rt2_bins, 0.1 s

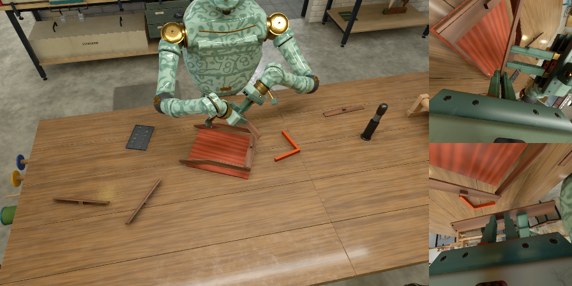R 501 -8 175, -24 66 -71, -95 -32 2, 17. L 453 -5 171, 22 -68 -70, 22 -67 71, 6. Base. Camera 1343 -291 1068, -63 12 -77, 19 98 0

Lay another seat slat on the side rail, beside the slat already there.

0 128 128 128 128 128 128 255 128 128 128 128 128 128 217 128 128 128
